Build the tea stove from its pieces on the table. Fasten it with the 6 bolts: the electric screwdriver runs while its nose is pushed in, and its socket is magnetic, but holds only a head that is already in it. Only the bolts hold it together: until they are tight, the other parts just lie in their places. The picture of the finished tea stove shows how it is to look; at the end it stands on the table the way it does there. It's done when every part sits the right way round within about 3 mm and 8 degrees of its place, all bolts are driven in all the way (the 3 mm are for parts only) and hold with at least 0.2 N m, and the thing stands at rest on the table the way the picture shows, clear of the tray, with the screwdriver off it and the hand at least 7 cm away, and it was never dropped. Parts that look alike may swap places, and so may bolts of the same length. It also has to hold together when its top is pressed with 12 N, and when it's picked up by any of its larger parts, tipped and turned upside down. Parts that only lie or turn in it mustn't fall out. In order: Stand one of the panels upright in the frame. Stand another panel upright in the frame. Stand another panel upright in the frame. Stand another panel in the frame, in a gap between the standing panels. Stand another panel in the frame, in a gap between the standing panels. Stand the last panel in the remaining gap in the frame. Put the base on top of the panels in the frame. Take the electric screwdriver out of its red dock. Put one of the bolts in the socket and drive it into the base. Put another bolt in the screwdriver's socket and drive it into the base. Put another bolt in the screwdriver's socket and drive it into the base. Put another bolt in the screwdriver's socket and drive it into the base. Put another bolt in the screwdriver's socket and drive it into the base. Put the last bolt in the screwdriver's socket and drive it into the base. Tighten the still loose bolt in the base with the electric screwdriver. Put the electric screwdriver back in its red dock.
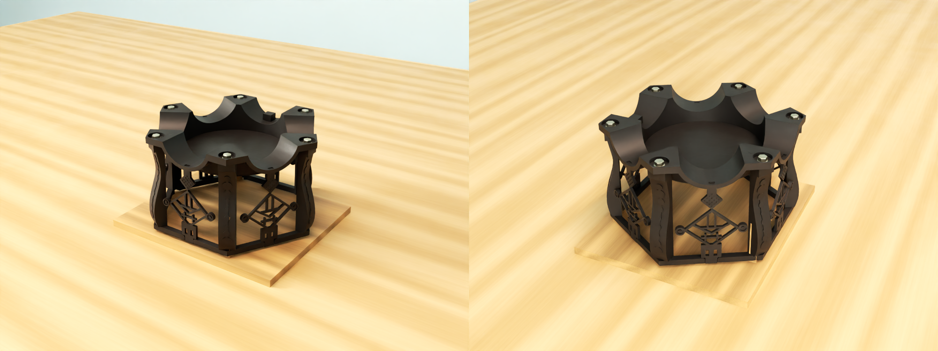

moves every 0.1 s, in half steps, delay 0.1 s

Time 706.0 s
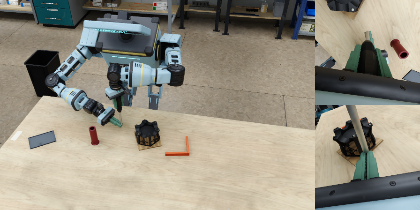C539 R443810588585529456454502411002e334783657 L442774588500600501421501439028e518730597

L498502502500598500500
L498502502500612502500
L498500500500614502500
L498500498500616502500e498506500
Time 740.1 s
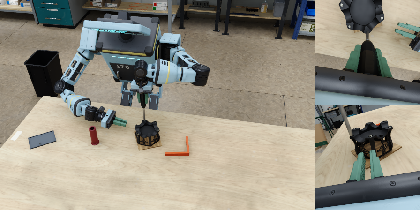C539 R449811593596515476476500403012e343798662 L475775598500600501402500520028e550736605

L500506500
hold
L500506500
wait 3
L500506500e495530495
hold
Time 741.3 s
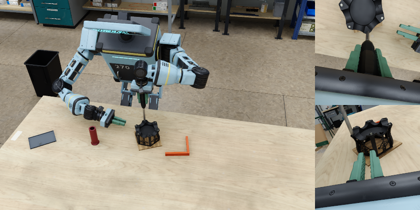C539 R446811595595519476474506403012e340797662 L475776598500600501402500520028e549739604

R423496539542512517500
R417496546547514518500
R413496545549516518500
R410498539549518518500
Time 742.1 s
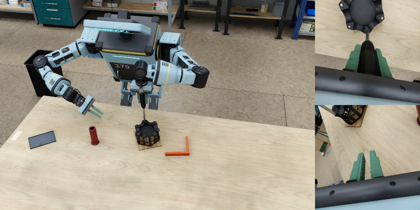C539 R408810609579558478444553437012e314762675 L475776598500600501402500520028e549739605

R402510482541530521500
R400510480541532521500
R399510477538534522500
R399508477534534523500
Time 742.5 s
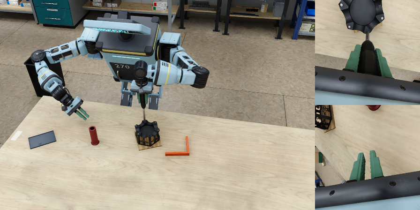C539 R387812605564575482424558471012e311756679 L475776598500600501402500520028e549739605

R396508479532538523500e496472499 L500508500
R394508480532540523500
R395506474530540524500
R399506467528540524500
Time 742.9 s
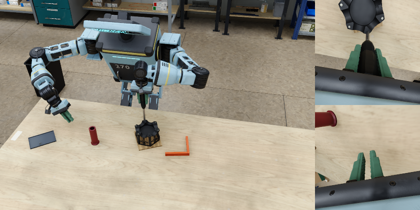C539 R363814601546588486412547509012e310750679 L475776598500600501402500520028e549739604

R409508457523542525500
R421510445521542527500
R432514433517544526500
R438518426515546526500e540492423
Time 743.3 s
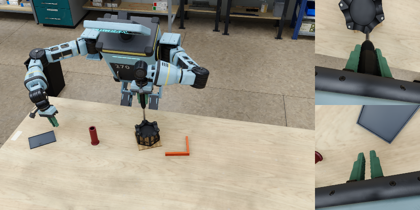C539 R344816591525596492414526544012e313748672 L475776598500600501402500520028e549739604

R440520426515544526500
R443520431513540525500 L500508500
R456528448510532520500
R471534463507522516500
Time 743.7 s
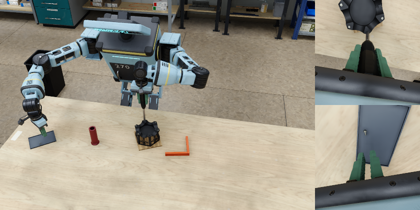C539 R330820576506600498430506572012e323748655 L475776598500600501402500520028e549739604

R486530479502510509500
R496522491499502504500
R498512498500500502500
R502506498
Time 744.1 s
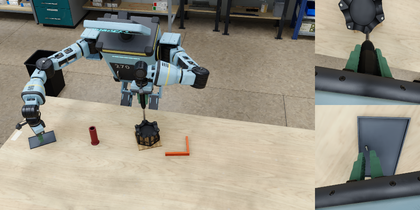C539 R327825573501600500436500577012e329751648 L475776598500600501402500520028e549739604

R502502498
hold
L500508500
hold
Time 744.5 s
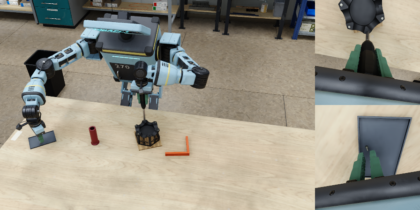C539 R327826573500600500436500577012e329751648 L475776598500600501402500520028e549739604

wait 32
R500500500500500500497
R500504500 L500506500
R498508500 L502504500
R498512500 L502502500
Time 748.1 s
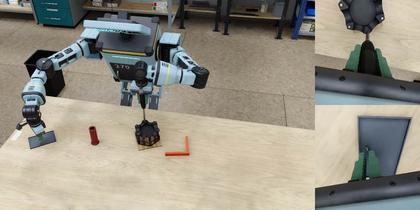C539 R327826573500600500436500577008e329751648 L475777598500600501402500520028e549739604

R500516500 L500500500e502490502
R500516502 L500498500
R500514502 L500494500e502482502
R500512502 L500490500
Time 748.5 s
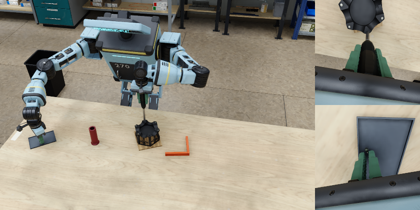C539 R327828573500600500436501576008e330752647 L475776598500600501402500520028e549738605

R500506500500502500492 L500488500
L500488500
R500502498500500500500 L498492500
L498494500
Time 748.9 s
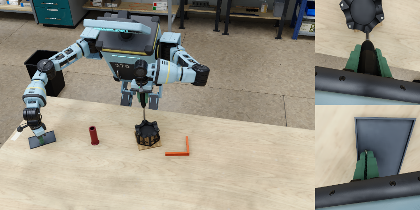C539 R327830573500600500436500577002e330753647 L475774598500600501402500520028e550736605

hold
hold
L500498500
hold
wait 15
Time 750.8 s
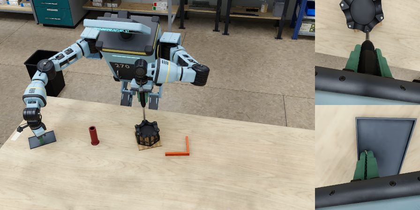C539 R327830573500600500436500577002e331753647 L475774598500600501402500520028e549735605

L500496500
R500494500 L498490500
R506486501498496498500 L494484501
R517478506497490495500 L479480504
R535476509494482491500 L461478510
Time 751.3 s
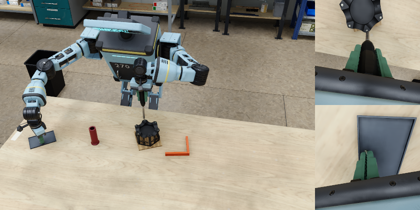C539 R328828573501600499434501575002e330752648 L474771598500600501402500520028e549734605

R560478514489470483500 L438482516e441478478
R580484518486458477500 L423488519
R593490525485452474500 L418490522
R599488524483450472500 L427490520
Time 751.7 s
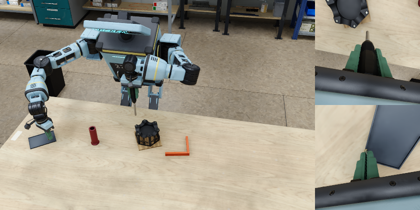C539 R342824576515599492419517556002e324751654 L459768601501600501402500520028e536731600

R601492527483450472500e485508523 L448496514
R599490526481452474500 L470498506
R601490525477452475500
R600490522473452474500
